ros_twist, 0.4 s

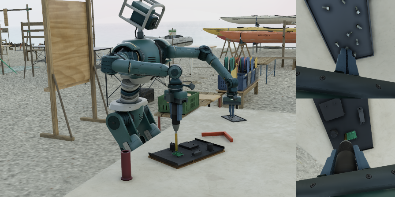R 433 -451 950, 0 1 -100, 89 -46 0, 36. L 491 347 776, -1 5 -100, -97 -25 0, 2. Base. Camera 1062 -1982 1379, -44 88 -20, 90 44 -3

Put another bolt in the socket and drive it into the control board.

right_twist: {linear: {x: 0.002, y: -0.003, z: -0.021}, angular: {x: 0.00, y: 0.00, z: 0.00}}
right_gripper: {position: 0.000}
left_twist: {linear: {x: 0.000, y: 0.000, z: 0.000}, angular: {x: 0.00, y: 0.00, z: 0.00}}
left_gripper: {position: 0.000}
cmd_vel: {linear: {x: 0.000, y: 0.000}, angular: {z: 0.000}}
